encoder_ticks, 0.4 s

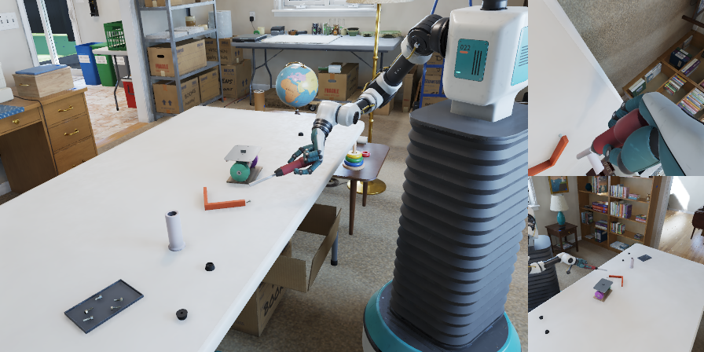R joints -22 43 124 35 -40 -105, 431 -343 114, 91 -28 -32, 5 82 -57, 23, tips 16 31 124, 24 68 125, 7 70 125, -10 43 56, -22 42 51. Torso joints 357. Base. Camera 1246 642 682, -52 -74 -43, -81 59 -4
1797,2539,3464,2449,1594,857,23,16,31,124,24,68,125,7,70,125,-10,43,56,-22,42,51,357,0,0,2048

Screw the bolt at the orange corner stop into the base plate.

1807,2531,3462,2453,1584,848,8,15,49,118,22,61,123,7,59,121,-10,42,56,-21,42,51,357,-36,-8,2050
